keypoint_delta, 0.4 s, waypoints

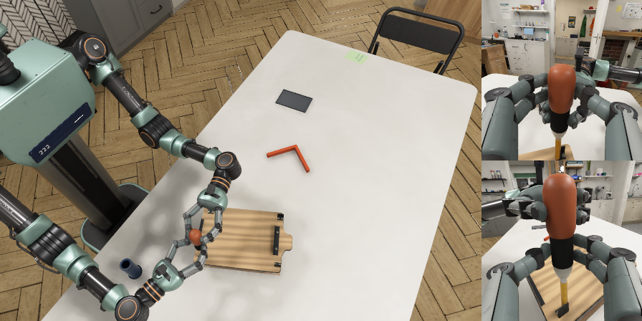R -170 883 306, 66 0 75, 75 -1 -66, 23, tips 0 -20 144, 12 20 146, -12 20 146. L -165 834 314, -36 4 -93, -93 0 36, 27, tips 0 22 145, 12 -23 146, -12 -23 146. Base. Camera 1088, -4 83 56, 100 5 0

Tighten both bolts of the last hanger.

R505500496482500512497500507t500496500i500504500m500504500 L494498502525500489499500503t500466482i500526490m500528488 B500500500
